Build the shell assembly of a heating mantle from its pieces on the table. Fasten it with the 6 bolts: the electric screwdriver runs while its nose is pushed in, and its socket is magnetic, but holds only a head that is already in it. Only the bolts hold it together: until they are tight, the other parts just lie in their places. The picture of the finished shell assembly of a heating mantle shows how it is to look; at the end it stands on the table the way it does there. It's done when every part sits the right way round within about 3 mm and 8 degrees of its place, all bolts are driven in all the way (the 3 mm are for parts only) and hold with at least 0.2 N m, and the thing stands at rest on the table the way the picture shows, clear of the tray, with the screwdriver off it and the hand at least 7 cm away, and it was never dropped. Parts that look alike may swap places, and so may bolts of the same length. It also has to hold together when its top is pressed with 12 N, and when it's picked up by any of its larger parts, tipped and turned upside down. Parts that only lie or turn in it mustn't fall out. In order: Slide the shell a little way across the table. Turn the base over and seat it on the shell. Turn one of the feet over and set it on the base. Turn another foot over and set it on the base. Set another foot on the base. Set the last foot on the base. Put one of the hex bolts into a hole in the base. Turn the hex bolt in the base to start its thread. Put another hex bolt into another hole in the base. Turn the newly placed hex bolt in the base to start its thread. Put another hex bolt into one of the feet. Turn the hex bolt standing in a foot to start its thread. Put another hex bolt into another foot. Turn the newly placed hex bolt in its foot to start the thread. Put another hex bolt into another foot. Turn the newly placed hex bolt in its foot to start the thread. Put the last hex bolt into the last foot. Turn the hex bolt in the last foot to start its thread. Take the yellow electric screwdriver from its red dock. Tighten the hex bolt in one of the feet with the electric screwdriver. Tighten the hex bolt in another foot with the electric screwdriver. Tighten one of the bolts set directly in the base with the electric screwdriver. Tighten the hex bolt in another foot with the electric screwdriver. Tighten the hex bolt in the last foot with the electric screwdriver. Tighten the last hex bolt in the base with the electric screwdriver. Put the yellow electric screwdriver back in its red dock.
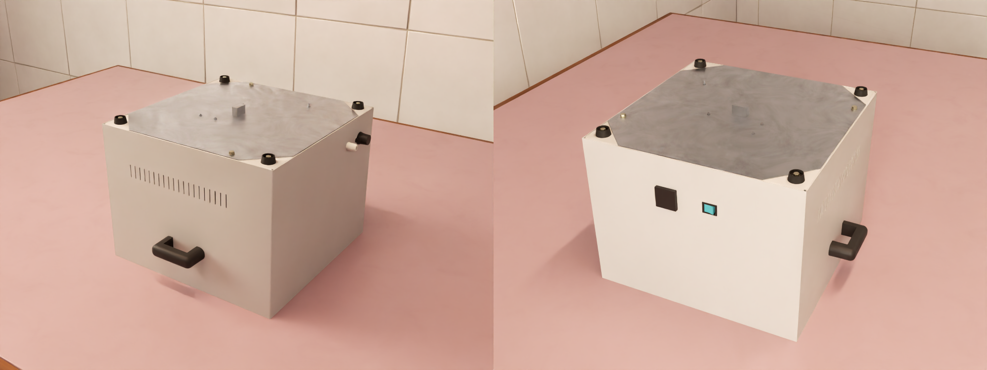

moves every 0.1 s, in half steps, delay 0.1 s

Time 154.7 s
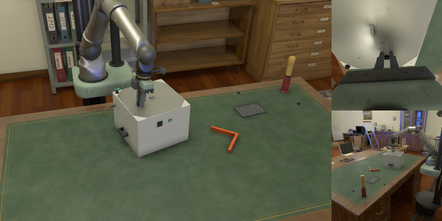C534 R478713575490599493553499415015e438629653

hold
hold
hold
hold
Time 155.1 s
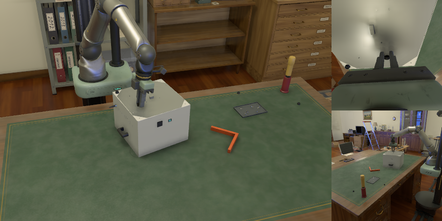C534 R478713575490599493553499415015e439629653

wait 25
R500500500
R500488500
R499476498502500496500
R498468488510502481500
R496470477520504468500
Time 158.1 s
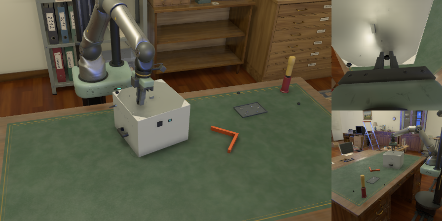C534 R478710575493600495553499415015e438629654

R496480470528506456500
R499486467532506448500
R499490464531506443500
R499494464529506444500
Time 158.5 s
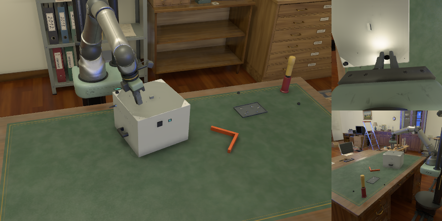C534 R478705568527595515549499413015e429632644

R500494466529508444500
R500496469530508442500
R500496472530506442500
R500498472528506443500
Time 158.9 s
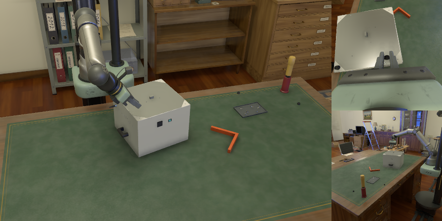C534 R477704561564570531544499410015e418641630

R500500472527508441500
R498502473527508441500
R498504473525506445500
R498506476522506451500
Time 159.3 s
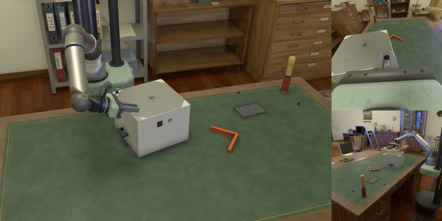C534 R477704554590524537538499408015e405658615

R497506484515504462500
R498504491510502474500
R501502494505502488500
hold
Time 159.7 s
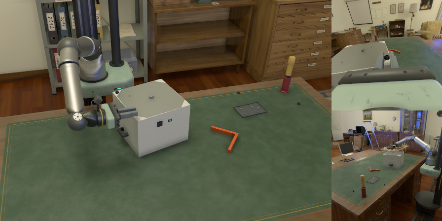C534 R476705552593503536536499407015e401666611

hold
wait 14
R505506503
R515516508
R518522509
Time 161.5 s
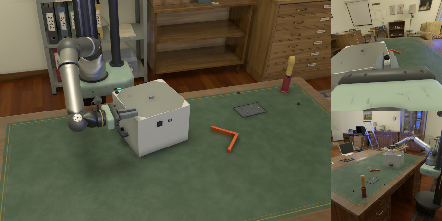C534 R477706552593502536536499407015e401667611

R511524504
R506520501
R503512500
R500506500
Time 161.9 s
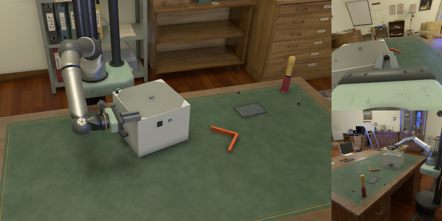C534 R480711553593502536536499407015e402669610

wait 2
R500500500500500500500
hold
R500500500500500500514
R500500500500500500511
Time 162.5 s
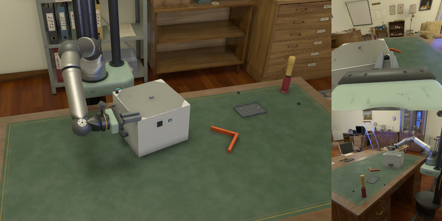C534 R480711553593502536536499407015e402669610

hold
hold
hold
R497492500500500503500
R496480498498500507500
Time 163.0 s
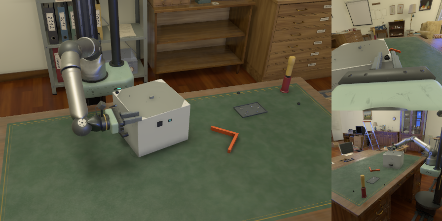C534 R480711553593502536536499407026e402669610

R489476496491500518500
R481482493487500534500
R477482491482500544500
R480484491480500545500
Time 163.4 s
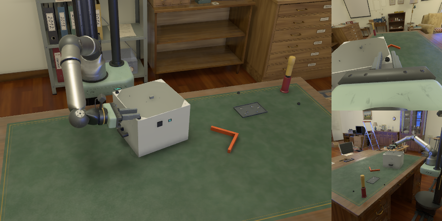C534 R477707552592518535536499407026e403662613

R482486491485500538500
R488490495490500526500
R492496496494500515500
hold
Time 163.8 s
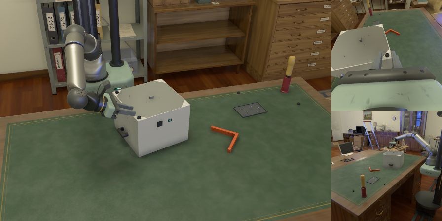C534 R473704550582547531536499407026e408654618

hold
hold
hold
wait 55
B500504500
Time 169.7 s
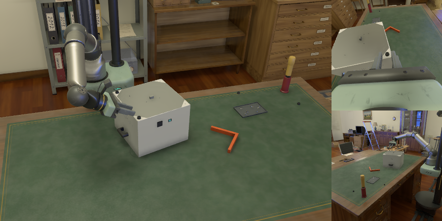C534 R473704550582548531536499407026e409654618

B500511500
B500520500
B500528500
B500535500
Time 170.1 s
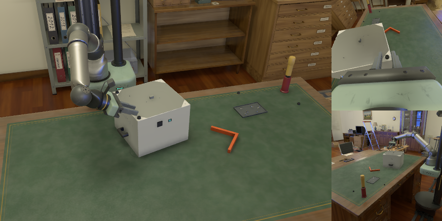C534 R477704551582548531536499407026e413654620

B501542500
B501548500
B500554500
B500558500
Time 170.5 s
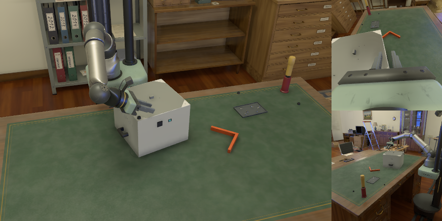C534 R494704556582548531536499407026e430654625

R500500500 B500562500
B500565500
B501568500
B501569500
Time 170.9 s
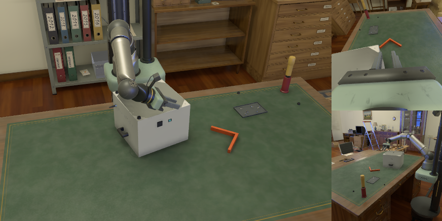C534 R520704564582548531536499407026e457653633

B500569500
B500569500
B500568500
B501565501
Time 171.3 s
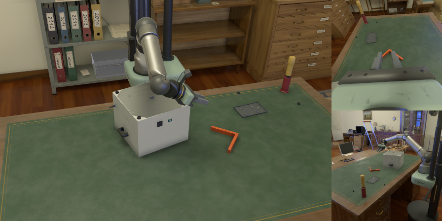C534 R554704574582549531536499407026e493653643

B501561501
B500557500
B500552500
B500547500
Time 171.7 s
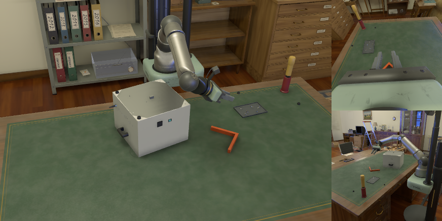C534 R577703581582549531536499407026e513653649

B500540500
B501533500
B501526500
B500518500
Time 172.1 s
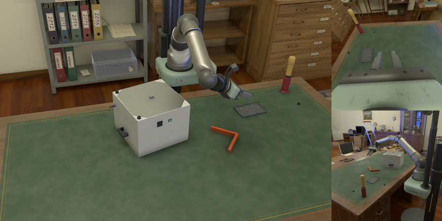C534 R596704586582549531536499407026e533653655

B500510500
hold
hold
hold
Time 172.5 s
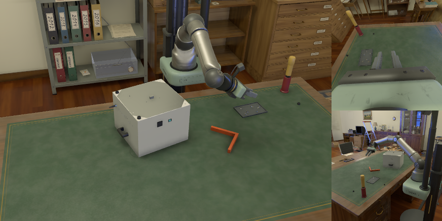C534 R600704587582549531536499407026e536653655

hold
hold
hold
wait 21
R500500500500500500505
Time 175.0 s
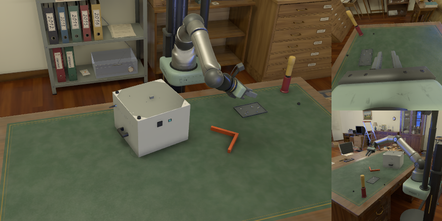C534 R600704587582548531536499407026e536653655

R499504508500500503500
R502510522498500507497
R503520541495500512500
R503532563491500520500
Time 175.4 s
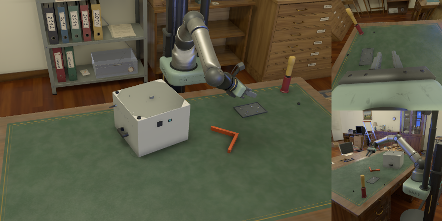C534 R600706592579553530536499407028e536648659

R504540580489500525500
R505542587490500526500
R503544588489500527500
R505546590487498529500
